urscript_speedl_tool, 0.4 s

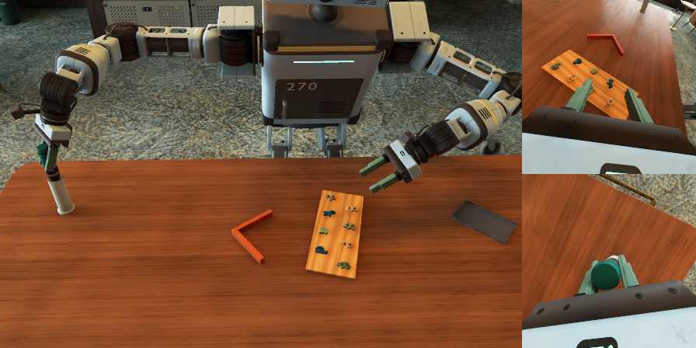R -571 722 946, -32 91 -28, -66 0 75, 33. L 288 762 922, -83 53 -17, -20 0 98, 60. Base. Camera 893, 0 63 78, 100 0 0

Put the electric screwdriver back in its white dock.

speedl(in_tool([-0.001, -0.001, 0.002, 0.00, 0.00, 0.00]), a=5) # right
rq_move(110) # right
speedl(in_tool([0.000, 0.000, 0.000, 0.00, 0.00, 0.00]), a=5) # left
rq_move(115) # left
set_base([0.000, 0.000, 0.000])
